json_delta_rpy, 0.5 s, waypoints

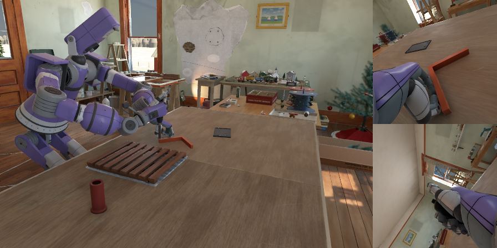R 591 -136 1010, -7 94 33, 99 3 11, 0, tips 67 95 79, 21 34 77, 5 29 63, -11 28 59. L 581 -28 759, 14 -13 -98, -83 -56 -4, 0, tips 17 -39 106, 20 -53 107, 6 -44 65, -10 -41 58. Base. Camera 903 -1244 1237, -17 94 -29, 98 18 2

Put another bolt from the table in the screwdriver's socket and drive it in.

{"right": {"position": {"x": 0.0, "y": 0.2, "z": 0.4}, "rotation": {"roll": -0.2, "pitch": 0.0, "yaw": 0.0}, "thumb": {"thumb_x": -2.9, "thumb_y": 1.1, "thumb_z": 0.0}, "index": {"index_x": 0.2, "index_y": 0.0, "index_z": -3.5}, "middle": {"middle_x": 0.0, "middle_y": 2.0, "middle_z": -2.4}, "ring": {"ring_x": -0.2, "ring_y": 1.4, "ring_z": -1.2}}, "left": {"position": {"x": -0.1, "y": 0.0, "z": 5.5}, "thumb": {"thumb_x": 1.1, "thumb_y": -5.0, "thumb_z": -2.6}, "index": {"index_x": 0.6, "index_y": 4.1, "index_z": -2.0}, "middle": {"middle_x": 0.0, "middle_y": -1.0, "middle_z": -2.0}, "ring": {"ring_x": 0.0, "ring_y": -1.0, "ring_z": -2.0}}, "base": {"forward": 0.1, "left": 0.2, "turn_left": 0.0}}
